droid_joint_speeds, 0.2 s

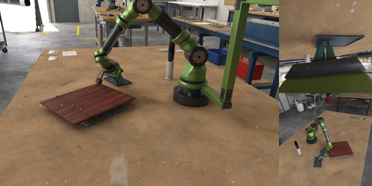R joints 9 44 -15 103 -52 67 119, 297 -255 21, -47 -48 -74, 71 -70 0, 11. Camera 472 911 459, -22 -89 -40, -97 23 2

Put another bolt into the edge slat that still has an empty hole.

[0.00, 0.00, 0.00, 0.00, 0.00, 0.00, 0.00, 1.00]
